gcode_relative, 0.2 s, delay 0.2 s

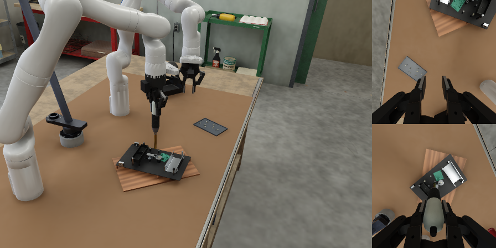R 402 8 260, 0 2 -100, 81 -58 -1, 31. L 451 259 251, 0 0 -100, -94 -34 0, 33. Camera 830 -972 829, -25 82 -51, 94 33 6

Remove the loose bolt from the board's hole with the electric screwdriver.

T1 G91 G1 X-5.1 Y4.9 Z0.1 A-0.1 B-0.1 C13.6 S20.7
